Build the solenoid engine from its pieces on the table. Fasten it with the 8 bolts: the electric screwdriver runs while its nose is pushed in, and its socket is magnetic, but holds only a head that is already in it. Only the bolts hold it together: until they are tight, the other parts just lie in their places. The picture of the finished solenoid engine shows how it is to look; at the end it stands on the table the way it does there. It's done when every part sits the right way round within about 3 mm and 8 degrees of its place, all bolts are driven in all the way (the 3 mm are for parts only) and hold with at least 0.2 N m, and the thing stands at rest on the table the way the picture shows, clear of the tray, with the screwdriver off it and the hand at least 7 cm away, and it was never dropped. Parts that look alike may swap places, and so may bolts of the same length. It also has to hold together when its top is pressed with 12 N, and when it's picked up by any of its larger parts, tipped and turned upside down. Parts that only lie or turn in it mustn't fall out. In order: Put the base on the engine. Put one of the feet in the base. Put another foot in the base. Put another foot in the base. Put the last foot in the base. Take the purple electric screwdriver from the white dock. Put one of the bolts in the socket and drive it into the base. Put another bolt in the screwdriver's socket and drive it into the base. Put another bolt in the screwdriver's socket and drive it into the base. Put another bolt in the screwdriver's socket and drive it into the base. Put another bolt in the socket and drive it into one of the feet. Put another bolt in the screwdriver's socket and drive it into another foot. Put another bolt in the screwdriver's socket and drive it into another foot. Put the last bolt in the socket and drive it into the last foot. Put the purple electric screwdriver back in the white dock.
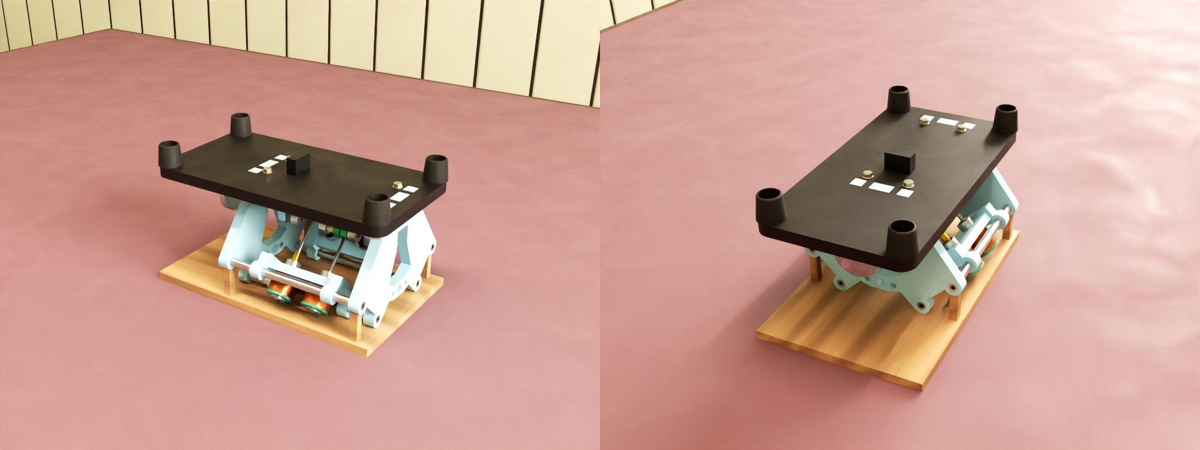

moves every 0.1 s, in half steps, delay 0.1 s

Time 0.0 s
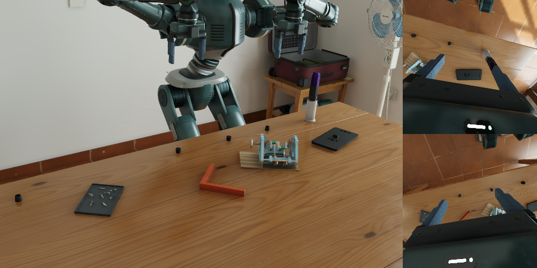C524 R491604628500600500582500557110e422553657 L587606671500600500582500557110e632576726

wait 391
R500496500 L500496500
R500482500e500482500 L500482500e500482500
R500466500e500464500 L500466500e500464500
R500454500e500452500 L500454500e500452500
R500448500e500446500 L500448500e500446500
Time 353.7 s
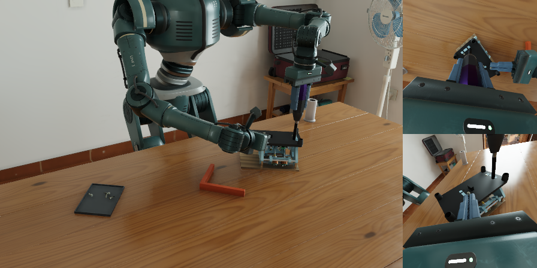C524 R555648573553531579583500444002e461618566 L580624577499600500418500443032e603571648

R503510499
R501510498
R501512498
L501512498
hold
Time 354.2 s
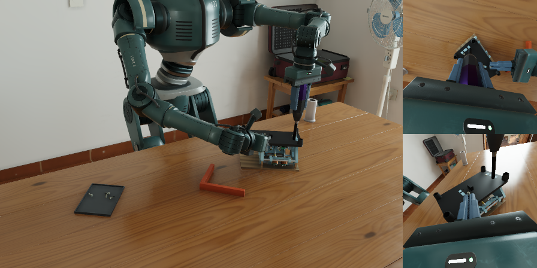C524 R555648573553529579583500445002e463618567 L580624577500600500418500443032e603571648

hold
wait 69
L501510498
L501506498
L501500498
L502492497
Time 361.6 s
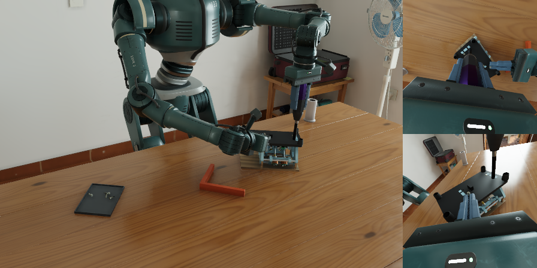C524 R555648573553529579583500445002e463618567 L580623577500600500418500443032e603571648

L501480498
L494462499498502499500
R500510500496502503500 L482448499498506499500
R501508498 L466450499502512501500
R501502498 L443458500502520501500
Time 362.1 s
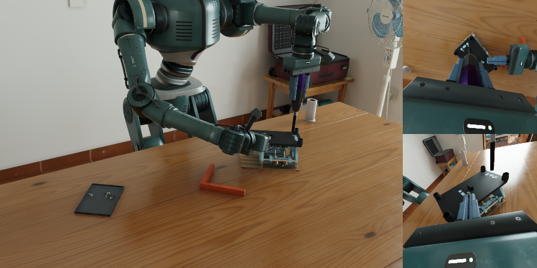C524 R555648573553530579583500444002e462618567 L577614577500600499416500446032e603568648

R497494494 L423466503500528500500
R487482482 L408476501500532500500
R476470473 L399482501500534500500
R464466471501502498500 L398484498500534500500
R453468481504504497500 L402482500500534500500
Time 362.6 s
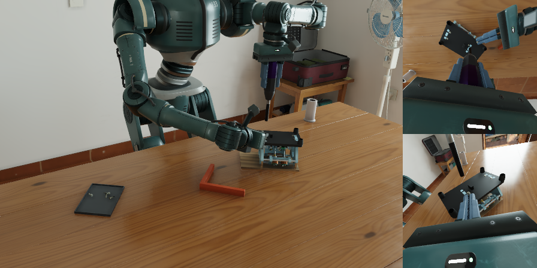C524 R551644568554531579583500444002e459617565 L553607577500600500404500472032e597563640

R445474497506508497500 L403482505500534500500
R434480511507512495500 L407484507500534500500
R422490525508516493500 L404484504499534502500
R413496532508516493500 L406484500499534502500
R411500533509516491500e379502531 L414490498500530500500
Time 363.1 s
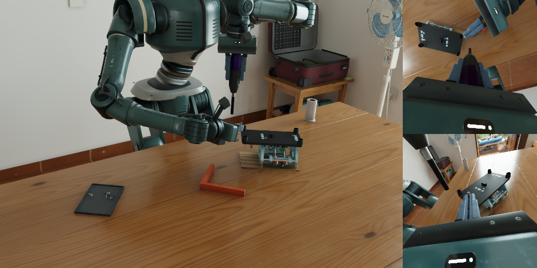C524 R533638571563524573576500435002e436620565 L526603578500600500400500505032e584560628

R417502529509516491500 L430500498500524500500
R428506526508514493500 L452512500500516500500
R443506521506510494500 L471518502500510500500
R461504513505506496500 L488516500
R478502506 L497510501
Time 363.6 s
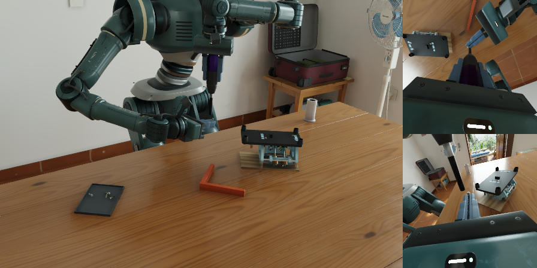C524 R514639578574515565566500425002e408619575 L512605578500600500402500522032e573560621

R491500504501502498500 L500504500
hold
R500500500500500500500
hold
R502500501
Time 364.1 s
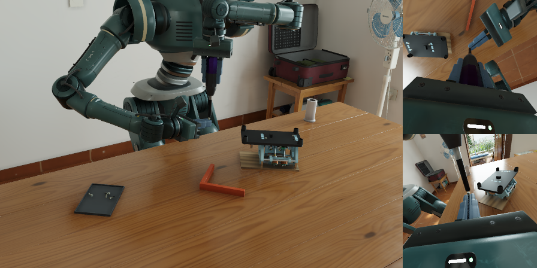C524 R512639578575514565565500424002e405618577 L512606578500600500402500522032e573561621

hold
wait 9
L500500500
L498500499
L498502499
L498504499
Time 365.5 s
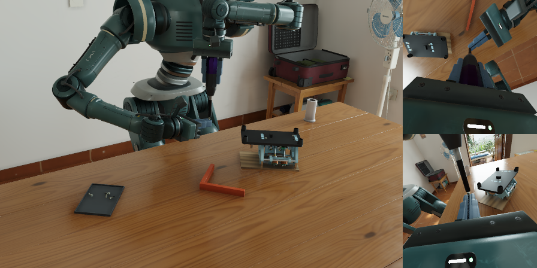C524 R512639578575514565565500424002e405618577 L512606578500600500402500522032e572561621

L500504500502488501500
L500500500502472501500
L500500500500464500500
L500500500500462500500
L499500502500460500500
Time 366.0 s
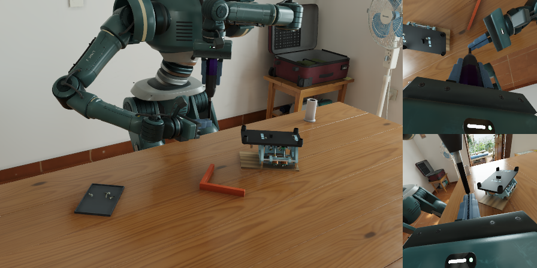C524 R512639578575514565565500424002e405618577 L511607578500600500400500504032e572561621

L497500501500460500500
L498500499500462500500
L500500500500462500500
L502498501500462500500
L501498503500462500500
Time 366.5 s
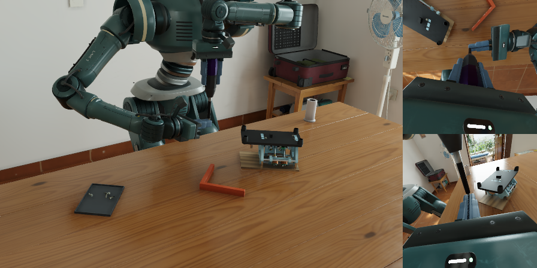C524 R512639578575514565565500424002e405618577 L511607578500600500406500467032e572561621

L499500502500462500500
L498500499500462500500
L498500499500462500500
L498500499500462500500
L500500500500462500500
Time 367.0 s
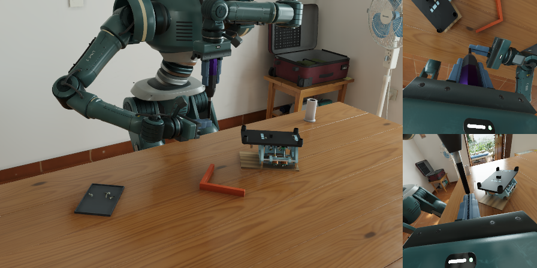C524 R512639578575514565565500424002e405618577 L511607578500600500424500435032e572560621

L500498500500462500500
L500498500500462500500
L498500499500462500500
L498500499500462500500
L500500500500462500500
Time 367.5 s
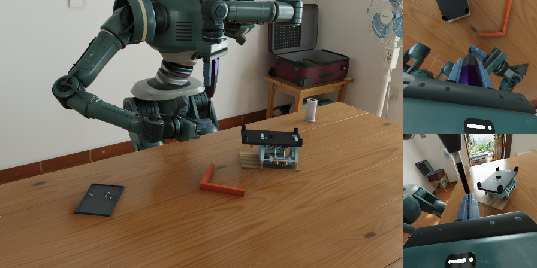C524 R512639578575514565565500424002e405618577 L511607578500600500453500412032e572558621

L502500501500462500500
L502502501500462500500
L500502500500474500500
L500500500500490500500
hold
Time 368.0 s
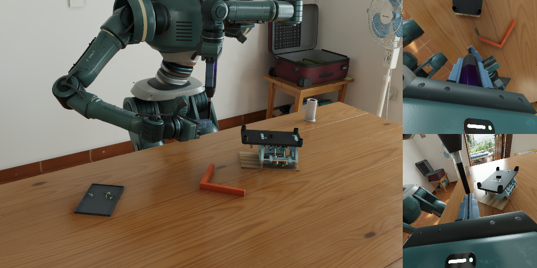C524 R512639578575514565565500424001e405618577 L511607578500600500485500401032e572557621

hold
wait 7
L500498500
L500494500
L498488499
L497486501
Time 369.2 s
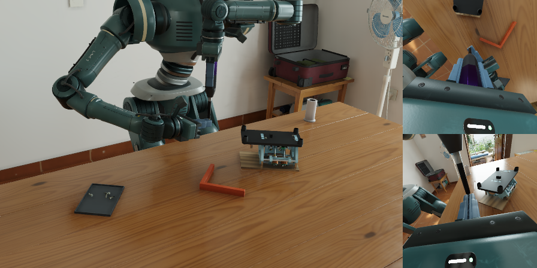C524 R512639578575514565565500424001e405618577 L511607578500600500485500401032e572557621

L497490501
L497494501
hold
R500502500 L500496500
hold
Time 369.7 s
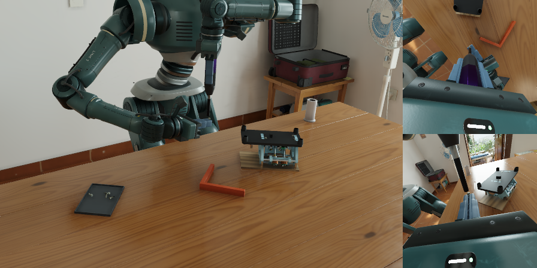C524 R512639578575514565565500424001e405618577 L510605578500600500485500401032e571556621

hold
hold
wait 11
L500500500
L502502501
L503506502
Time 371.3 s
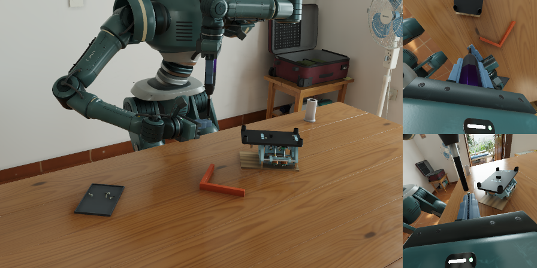C524 R512639578575514565565500424002e405618577 L510605578500600500485500401032e571556621

L506506501
L503504502
L499504502
L500504500500508500500
L501502498500524500500
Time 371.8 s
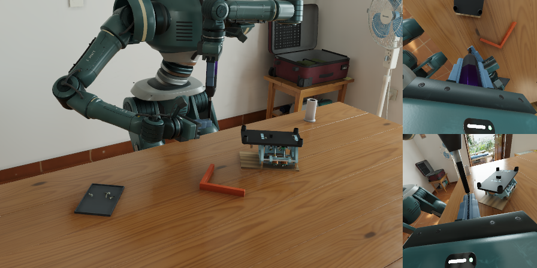C524 R512639578575514565565500424002e405618577 L511607578500600500485500401032e572557622

R500498500 L502500501500534500500
L499500502500538500500
L498500503500538500500
L497500501500538500500
R500498500 L498498499500538500500
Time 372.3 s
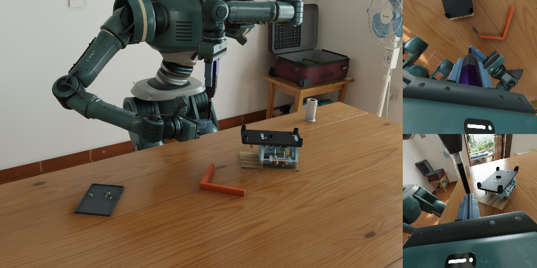C524 R512639578575514565565500424002e405618577 L511608578500600500453500412032e572559621

L498500499500538500500
L500500500499538502500
L500500500499538502500
L500500500500538500500
L500500500500538500500
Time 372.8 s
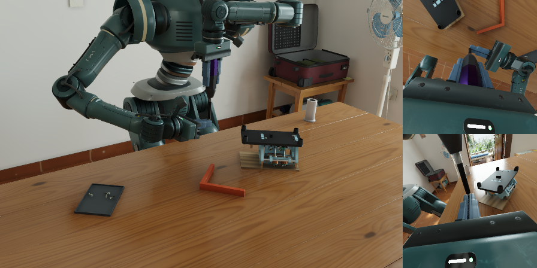C524 R512639578575514565565500424002e405618577 L511608578500600500426500432032e572559621

L500500500499538502500
L500500500499538502500
L500498500500538500500
L500498500500538500500
L500498500500538500500
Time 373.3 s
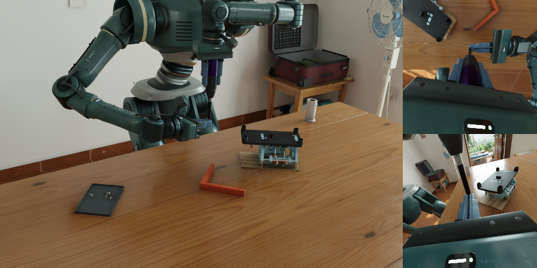C524 R512639578575514565565500424002e405618577 L511608578500600500407500464032e572560621

L500498500500538500500
L500498500500538500500
L500498500499538502500
L500498500499538502500
L500498500500538500500
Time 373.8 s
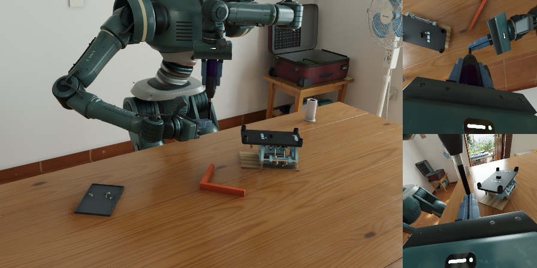C524 R512639578575514565565500424002e405618577 L512608578499600500400499504032e573561621

L500498500500530500500
L500498500500516500500
hold
hold
hold
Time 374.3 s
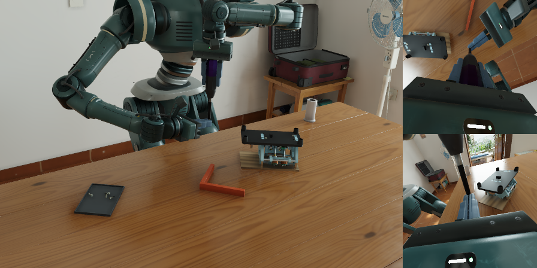C524 R512639578575514565565500424001e405618577 L512608578499600501402499522032e573562621

hold
hold
hold
hold
hold
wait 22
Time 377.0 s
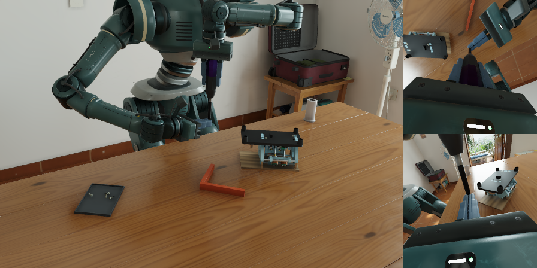C524 R512639578575514565565500424001e405618577 L512608578500600501402499522032e573562621

R500500500500500500514
R500500500500500500508
hold
hold
hold
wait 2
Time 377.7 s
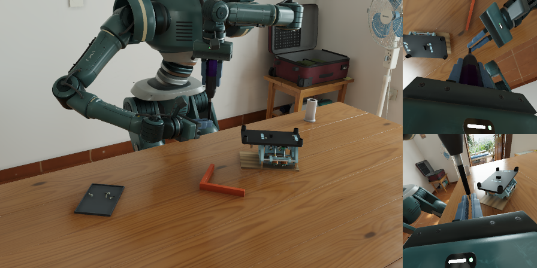C524 R512639578575514565565500424008e405618577 L512608578500600501402499522032e573562621

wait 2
R497500498
R491500492501500503500
R482500483504502509500 L499498502
R474502476509504517500 L503498504500498500500
R468508471517506530500 L512498502500492500500
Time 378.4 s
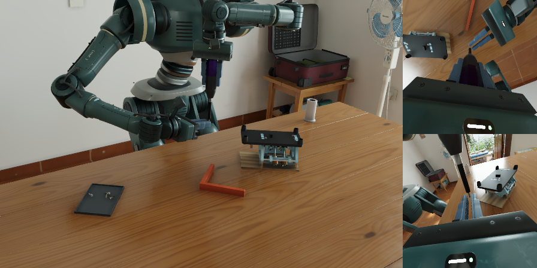C524 R509639576575516564564505424008e403615576 L512608578500600501402499522032e573562621

R464512466526510544500 L528500504500486500500
R463514463531516556500 L550502509500476500500
R463516463532520561500 L570504514500464500500
R465516464533522560500 L583506515500456500500
R467516465533526560500 L592506512500452500500
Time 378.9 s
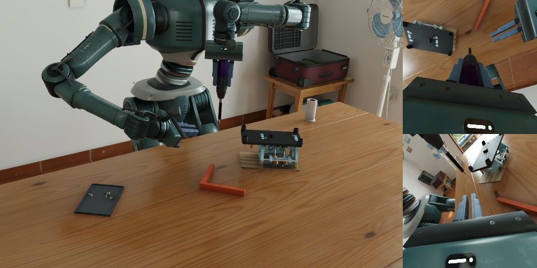C524 R500642567572533561544547423008e399606572 L522609580499600500400499503032e581562626

R467516465530530560500 L596506512500450500500
R466516467530532560500 L598506513501450498500
R466514467530534558500 L589510513501454498500
R465514464528538557500 L577514511500462500500
R464514462526542556500 L557518509500472500500
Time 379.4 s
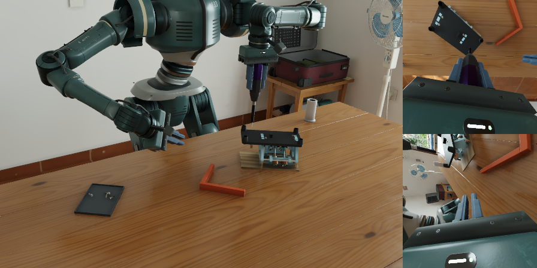C524 R489647556563556554480579442008e396595569 L550612584500600500411499454032e599565643

R464514462525544553500 L539520508500480500500
R463516463524546552500 L519516504
R461516467522548551500 L506510501
R464516466518550549500 L502504501501500498500
R466518467517554548500
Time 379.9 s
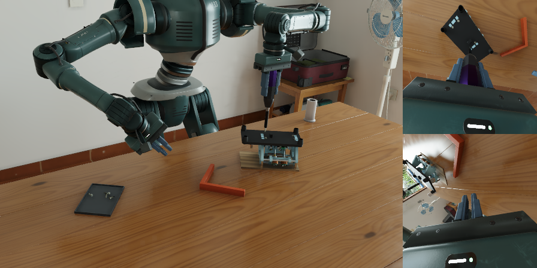C524 R479651546551574544424563481008e395590568 L558617585499600500417499444032e602567646

R465516464516556545500 L498498499500500500500
R463514463514558545500
R460512464512560544500
R459512466509560542500
R462512465508562539500
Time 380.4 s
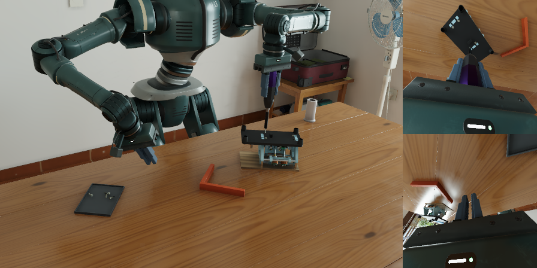C524 R470655537537587532409528530008e394588567 L557617585500600500418500443032e601567646

R463512463506564535500
R464512462502564533500
R461512460499566534500
R461514462499568531500
R464514462496568528500
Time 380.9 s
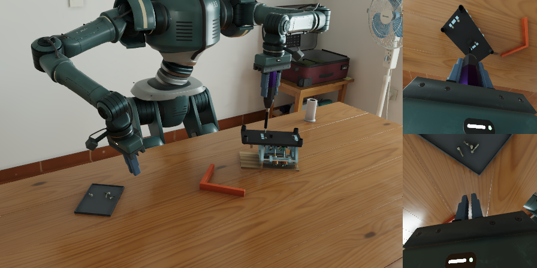C524 R458659526518597516445497583008e395587567 L557617585500600500418500443032e601567646

R467514461493568526500
R468514464489564524500
R471516470490554517500
R476516477493542512500
R484514487495524509500
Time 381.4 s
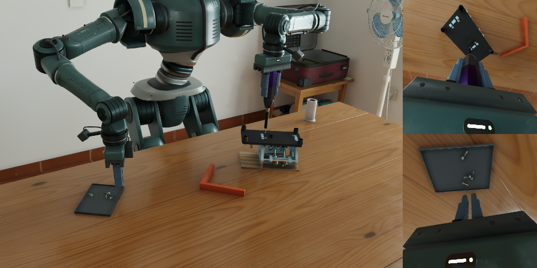C524 R450663517504600503497497600008e396588566 L557617585500600500418500443032e601567646

R492510493497510505500
R498506499499504502500
R500502500
hold
hold
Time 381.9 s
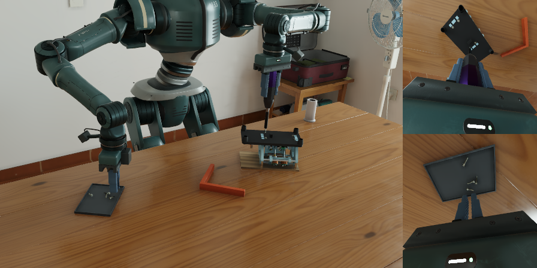C524 R447665515500600501509499600008e397589566 L557617585500600500418500443032e601567646

hold
hold
hold
hold
hold
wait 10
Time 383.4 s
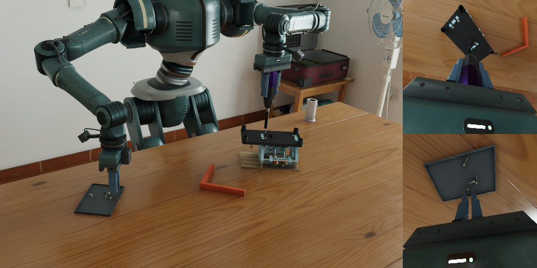C524 R447665515500600501509499600008e397589566 L557617585500600500418500443032e601567646

hold
hold
hold
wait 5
L500500500
L498504499
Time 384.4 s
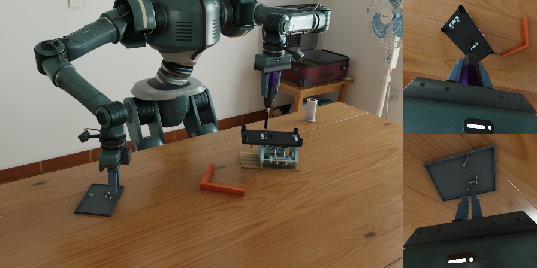C524 R447665515500600501509499600008e397589566 L557617585500600500418500443032e601567646

L498506499
L500508500
L499508502
L499506502
L502506501
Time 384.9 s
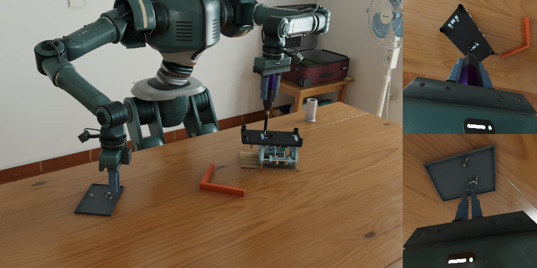C524 R448665515500600501509499600008e397589566 L557619585500600500418500443032e601568646

L502508501
L500508500
L500504500
L500500500
L500498500
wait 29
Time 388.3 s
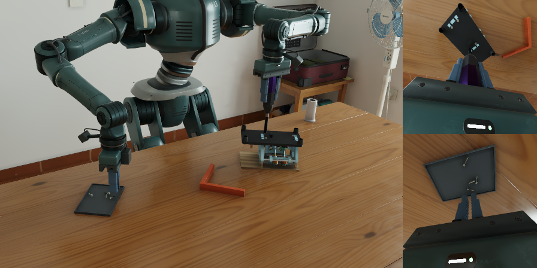C524 R447665515500600501509499600008e397589566 L557621585500600500418500443032e602569646

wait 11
R500500500500500500514
R497504501500504500500
R496508503500510500500
R494508503500514500500
R494508503500514500500
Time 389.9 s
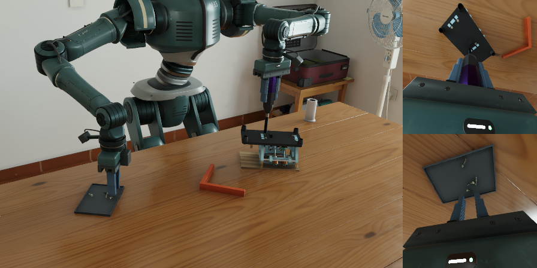C524 R447666515500600501516500599022e396589566 L557621585500600500418500443032e602569646

R494508503500512500500
R494508503500512500500
R494508503500512500500
R496510503500510500500
R498510503500508500500
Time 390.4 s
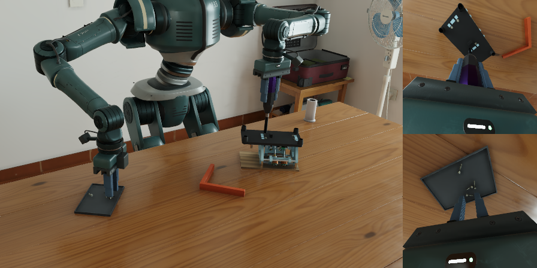C524 R445668516500600501526500597022e396589566 L557621585500600500418500443032e602569646

R498510503500508500500
R499510502
R500510500
R500510500
R498508499
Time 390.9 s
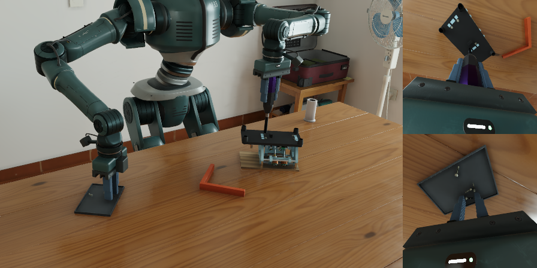C524 R445671516500600501530500595022e396590567 L558621585500600500418500443032e602569646

R498504499
hold
R500500500500500500478
hold
hold
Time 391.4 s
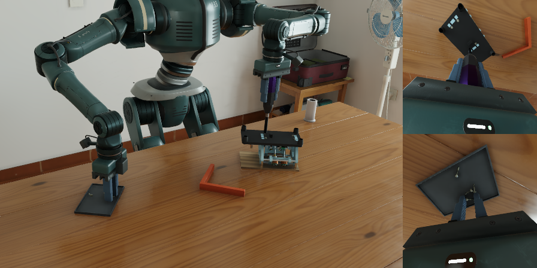C524 R445672516500600501530500595018e396590566 L558621585500600500418500443032e602569646

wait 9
R499498502
R499494502
R497490496500494500500
R496488491500486500500
R493490487500478500500
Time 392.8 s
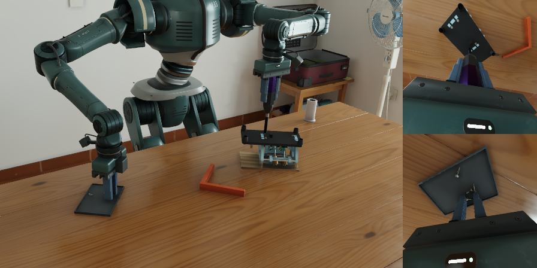C524 R444671516500600501529500596017e396590567 L557621585500600500418500443032e602569646

R490494485500472500500
R489498482500468500500
R488502480500466500500
R489504482500468500500
R492504486500474500500
